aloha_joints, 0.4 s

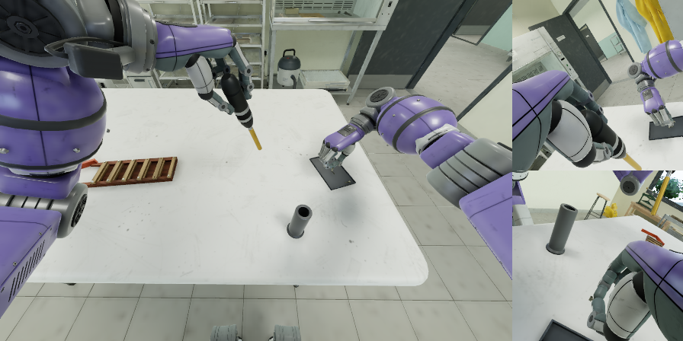R joints 99 33 -65 40 116 -106 -99, 532 -228 830, -24 16 -96, -32 92 23, 0, tips 18 39 107, 19 51 108, 7 43 70, -10 41 62. L joints 86 31 -23 131 65 -85 23, 470 33 1090, 25 -36 -90, -62 65 -43, 22, tips 15 -25 124, 23 -62 125, 6 -61 126, -10 -43 56. Torso joints 360. Base. Head 0 50. Camera 184 0 1235, 64 0 -77, 0 -100 0
[1.499, 0.549, -0.398, 2.282, 1.129, -1.490, 0.400, 0.23, 0.015, -0.025, 0.124, 0.023, -0.062, 0.125, 0.006, -0.061, 0.126, -0.010, -0.043, 0.056, 1.736, 0.576, -1.131, 0.690, 2.017, -1.843, -1.728, 0.00, 0.018, 0.039, 0.107, 0.019, 0.051, 0.108, 0.007, 0.043, 0.070, -0.010, 0.041, 0.062, 0.360, 0.000, 0.000, 0.000, 0.000, 0.873]

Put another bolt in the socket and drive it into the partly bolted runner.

[1.500, 0.550, -0.397, 2.282, 1.130, -1.490, 0.400, 0.07, 0.016, -0.047, 0.118, 0.022, -0.052, 0.122, 0.005, -0.050, 0.121, -0.010, -0.043, 0.056, 1.689, 0.608, -1.056, 0.773, 2.126, -1.768, -1.435, 0.00, 0.018, 0.040, 0.106, 0.020, 0.049, 0.107, 0.007, 0.043, 0.069, -0.010, 0.041, 0.063, 0.360, 0.000, 0.000, 0.000, 0.000, 0.872]
